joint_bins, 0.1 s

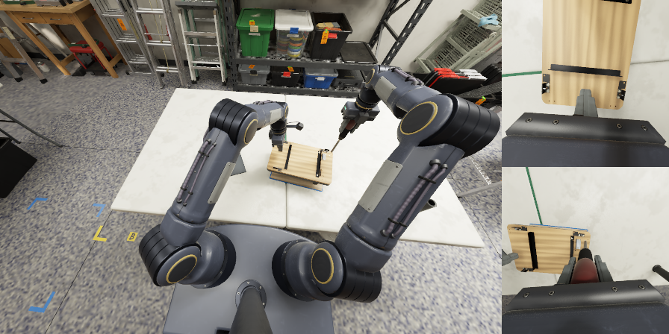R joints 3 41 -12 61 -13 74 -9, 583 -349 280, 1 0 -100, 0 -100 0, 35. L joints -35 70 -20 60 15 58 98, 559 -91 147, -4 -20 -98, -98 18 0, 0. Torso joints 560. Base. Camera 43 5 798, 52 5 -85, 10 -100 0

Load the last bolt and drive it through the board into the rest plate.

128 128 128 128 128 128 128 1 128 128 128 128 128 128 128 0 128 128 128 128
